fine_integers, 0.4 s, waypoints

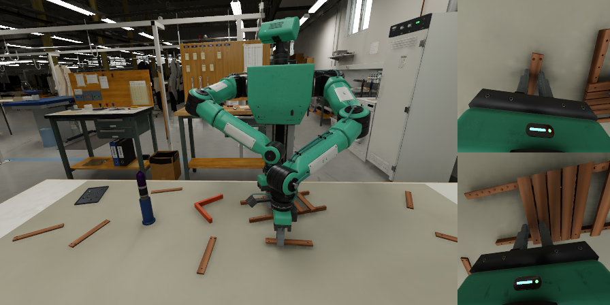R 571 34 34, 3 2 -100, -49 87 0, 24. L 739 75 17, 0 0 -100, -99 -16 0, 19. Base. Camera 1326 107 515, -90 -29 -33, -30 95 -4
57108,3430,3424,-7835,30053,220,2419,73867,7518,1723,-23945,20318,37,1946,0,0,0

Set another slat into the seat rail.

57111,3425,3420,-7834,30051,214,2417,72477,7875,9045,-25933,20315,-1205,46,-1,-1,2
